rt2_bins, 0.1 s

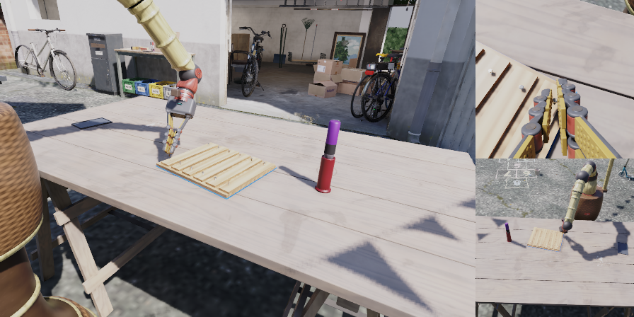R 496 -293 60, -61 -10 -78, -30 95 11, 6. Base. Camera -215 -897 437, 82 40 -41, 45 -89 4

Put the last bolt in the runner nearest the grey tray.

0 128 128 127 128 128 128 251 128 128 128
